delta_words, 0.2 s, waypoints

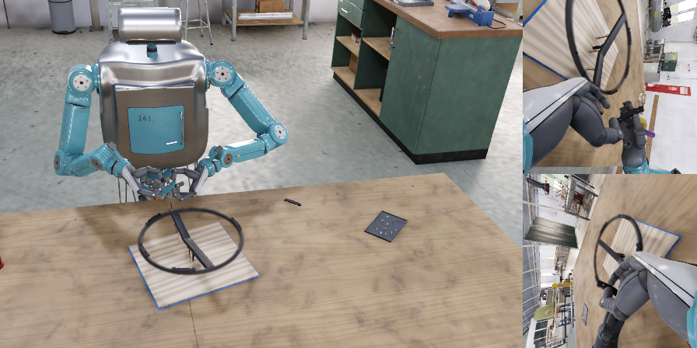R -254 903 1413, 99 -13 4, 12 64 -76, 0, tips 18 36 106, 19 58 107, 6 45 63. L -243 931 1443, -88 -25 -41, -10 -73 68, 13, tips 17 -27 107, 17 -67 108, 7 -44 74. Base. Camera 1093, 3 52 85, 100 -5 0

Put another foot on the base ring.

R right 1 away 1 tipaway 0 close 1t501505498i501495498m500500500 L down 3 tipaway 0 open 1t500500500i500500500m500500500
